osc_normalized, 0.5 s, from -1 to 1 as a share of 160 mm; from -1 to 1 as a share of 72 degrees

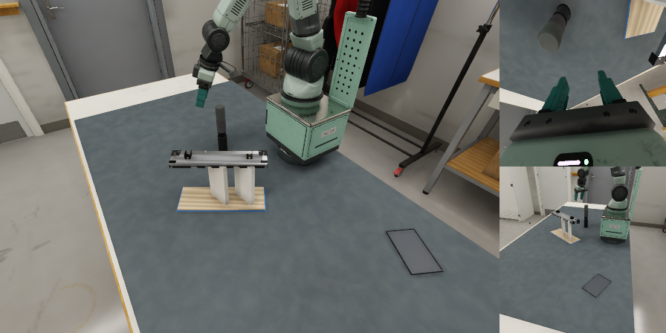R 353 -170 1039, 23 -20 -95, 59 81 -3, 56. Camera 703 676 1482, -42 -64 -65, -84 55 0

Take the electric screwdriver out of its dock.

[-0.197, -0.041, -0.020, 0.118, 0.024, -0.405, -0.19]
